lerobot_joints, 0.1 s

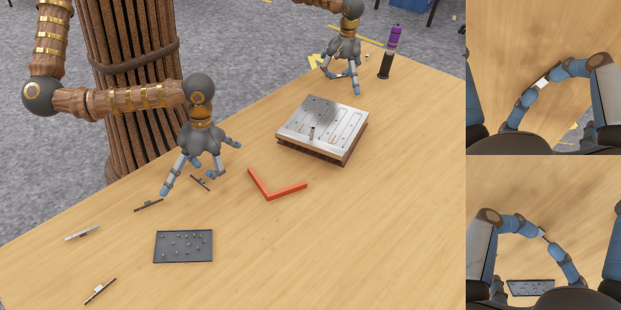R joints 59 48 -92 108 48 -101 44, 597 -235 799, 0 -1 -100, 100 2 0, 28, tips 0 -24 163, 143 0 160, 0 24 163, -143 0 160. L joints 92 47 -92 101 48 -96 71, 527 544 764, -1 0 -100, -45 -89 0, 33, tips 0 26 163, 145 0 158, 0 -26 163, -145 0 159. Torso joints 358. Base. Camera 1263 -748 1630, -53 51 -68, 69 73 0
{"right_j1.pos": 59.5, "right_j2.pos": 47.7, "right_j3.pos": -91.9, "right_j4.pos": 108.0, "right_j5.pos": 48.5, "right_j6.pos": -100.6, "right_j7.pos": 44.0, "right_grip.pos": 15, "right_thumb_x.pos": 0.0, "right_thumb_y.pos": -24.3, "right_thumb_z.pos": 163.0, "right_index_x.pos": 143.4, "right_index_y.pos": -0.1, "right_index_z.pos": 159.9, "right_middle_x.pos": 0.0, "right_middle_y.pos": 23.8, "right_middle_z.pos": 162.6, "right_ring_x.pos": -143.4, "right_ring_y.pos": -0.1, "right_ring_z.pos": 159.9, "left_j1.pos": 91.7, "left_j2.pos": 47.5, "left_j3.pos": -92.2, "left_j4.pos": 101.4, "left_j5.pos": 47.7, "left_j6.pos": -96.1, "left_j7.pos": 71.5, "left_grip.pos": 17, "left_thumb_x.pos": 0.0, "left_thumb_y.pos": 26.3, "left_thumb_z.pos": 163.1, "left_index_x.pos": 145.4, "left_index_y.pos": 0.0, "left_index_z.pos": 158.2, "left_middle_x.pos": 0.0, "left_middle_y.pos": -25.9, "left_middle_z.pos": 162.9, "left_ring_x.pos": -144.9, "left_ring_y.pos": 0.0, "left_ring_z.pos": 158.6, "t1.pos": 358.5, "forward.pos": 0.0, "left.pos": 0.0, "turn_left.pos": 0.0}

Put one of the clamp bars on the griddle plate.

{"right_j1.pos": 59.4, "right_j2.pos": 47.7, "right_j3.pos": -91.9, "right_j4.pos": 108.0, "right_j5.pos": 48.5, "right_j6.pos": -100.6, "right_j7.pos": 44.0, "right_grip.pos": 15, "right_thumb_x.pos": 0.0, "right_thumb_y.pos": -24.2, "right_thumb_z.pos": 163.1, "right_index_x.pos": 147.1, "right_index_y.pos": -0.1, "right_index_z.pos": 156.4, "right_middle_x.pos": 0.0, "right_middle_y.pos": 24.4, "right_middle_z.pos": 163.4, "right_ring_x.pos": -147.1, "right_ring_y.pos": -0.1, "right_ring_z.pos": 156.4, "left_j1.pos": 90.7, "left_j2.pos": 47.7, "left_j3.pos": -91.8, "left_j4.pos": 101.0, "left_j5.pos": 47.9, "left_j6.pos": -96.1, "left_j7.pos": 72.0, "left_grip.pos": 17, "left_thumb_x.pos": 0.0, "left_thumb_y.pos": 26.4, "left_thumb_z.pos": 163.1, "left_index_x.pos": 146.8, "left_index_y.pos": 0.0, "left_index_z.pos": 157.6, "left_middle_x.pos": 0.0, "left_middle_y.pos": -26.1, "left_middle_z.pos": 162.8, "left_ring_x.pos": -146.4, "left_ring_y.pos": 0.0, "left_ring_z.pos": 158.1, "t1.pos": 358.4, "forward.pos": 0.0, "left.pos": -0.1, "turn_left.pos": 0.0}
